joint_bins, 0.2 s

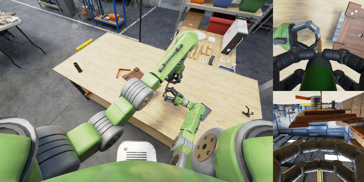R joints 38 -16 40 60 127 -113 -148, 505 -209 154, 57 82 0, -82 57 1, 0, tips 18 -6 129, 18 6 129, -18 7 130, -18 -6 130. L joints -44 48 48 16 59 -145 -21, 502 -214 294, -1 -2 -100, 55 83 -2, 8, tips 19 12 129, 18 -12 130, -18 -8 129, -18 11 129. Torso joints 699. Base. Camera 104 -2 772, 54 1 -84, 1 -100 0

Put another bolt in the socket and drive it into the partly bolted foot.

128 128 128 128 128 128 128 0 128 128 128 128 128 128 128 128 128 128 128 128 128 129 126 128 127 129 128 0 128 128 128 128 128 128 128 128 128 128 128 128 128 128 128 128
